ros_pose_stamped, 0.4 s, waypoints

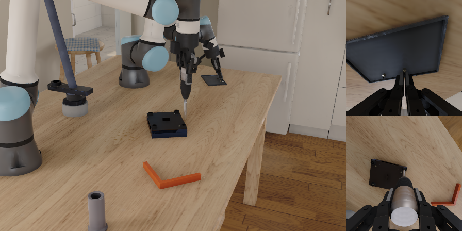R 467 -25 225, 0 0 -100, 71 -71 0, 37. L 423 646 31, 34 15 -93, -31 95 4, 2. Camera 890 -1310 658, -31 86 -39, 94 35 2
right_pose: {position: {x: 0.4671, y: -0.0246, z: 0.2254}, orientation: {x: 0.924, y: 0.382, z: 0.000, w: 0.002}}
right_gripper: {position: 0.0373}
left_pose: {position: {x: 0.4234, y: 0.6457, z: 0.0310}, orientation: {x: -0.150, y: 0.971, z: 0.050, w: 0.182}}
left_gripper: {position: 0.0016}

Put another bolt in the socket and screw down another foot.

right_pose: {position: {x: 0.4660, y: -0.0272, z: 0.2134}, orientation: {x: 0.924, y: 0.382, z: 0.000, w: 0.002}}
right_gripper: {position: 0.0276}
left_pose: {position: {x: 0.4235, y: 0.6450, z: 0.0300}, orientation: {x: -0.150, y: 0.971, z: 0.050, w: 0.182}}
left_gripper: {position: 0.0000}
